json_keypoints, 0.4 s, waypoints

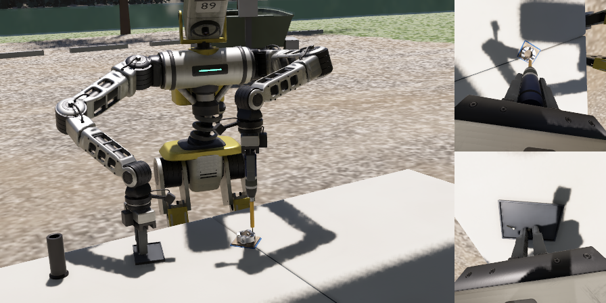R 452 -302 780, 0 0 -100, 98 21 0, 11. L 471 4 957, 0 0 -100, -94 34 0, 33. Base. Camera 1839 -477 1435, -92 28 -27, 30 95 -3
{"right": {"points": [451.4, -301.6, 900.0, 436.8, -305.4, 780.0, 467.2, -298.7, 780.1]}, "left": {"points": [471.5, 4.0, 1076.7, 446.7, 13.4, 956.8, 496.2, -4.8, 956.7]}, "base": [0.0, 0.0, 0.000]}

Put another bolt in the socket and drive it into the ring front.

{"right": {"points": [452.6, -302.0, 893.8, 438.0, -305.9, 773.7, 468.4, -299.3, 773.9]}, "left": {"points": [472.5, 4.0, 1072.9, 463.1, 7.9, 952.9, 481.9, 1.0, 952.9]}}
